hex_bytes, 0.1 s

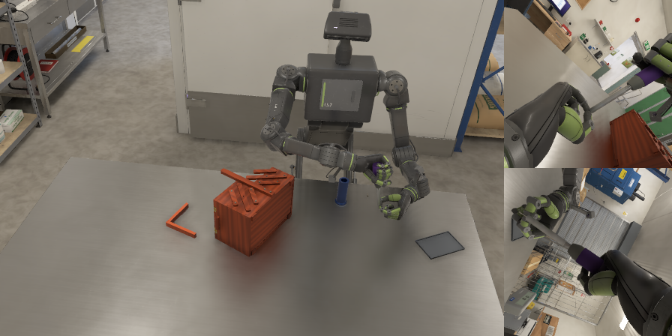R 476 1035 1307, 63 20 -75, 77 -4 64, 0, tips 35 62 104, 20 35 71, 6 34 70, -9 31 65, -21 38 55. L 466 1196 1373, -100 6 -7, -7 -3 100, 0, tips 18 -41 105, 19 -53 107, 7 -45 63, -10 -43 56, -22 -42 51. Base. Camera 2090, 1 60 80, 100 -1 0

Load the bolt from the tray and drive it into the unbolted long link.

800800800800800800FFF800800800800800800800800800800800800800800800800800800800800800FFF8008008008008008008008008007F480380E800800800800800800
